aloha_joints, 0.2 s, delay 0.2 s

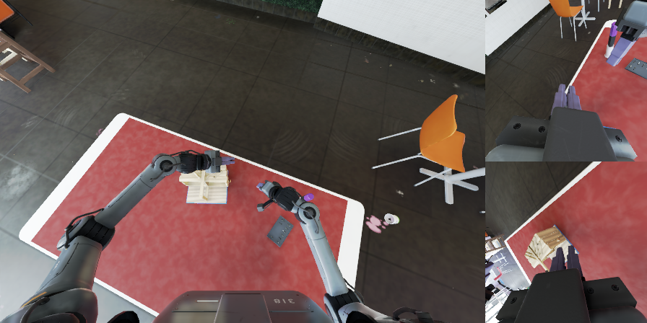R joints -16 10 -12 111 -38 -56 95, 388 -91 263, 41 37 -84, -52 -66 -54, 10. L joints 26 38 -47 96 -44 -6 6, 493 53 352, 28 -77 -57, -91 -3 -41, 6. Torso joints 702. Base. Head 0 69. Camera 216 0 1049, 36 0 -93, 0 -100 0
[0.456, 0.669, -0.814, 1.670, -0.761, -0.098, 0.108, 0.07, -0.272, 0.176, -0.214, 1.933, -0.657, -0.981, 1.652, 0.10, 0.702, 0.000, 0.000, 0.000, -0.001, 1.200]

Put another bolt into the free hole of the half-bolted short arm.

[0.620, 0.579, -0.863, 1.419, -0.926, -0.209, 0.238, 0.00, -0.281, 0.436, -0.387, 1.845, -0.574, -0.845, 1.248, 0.10, 0.702, 0.000, 0.000, 0.000, 0.001, 1.199]
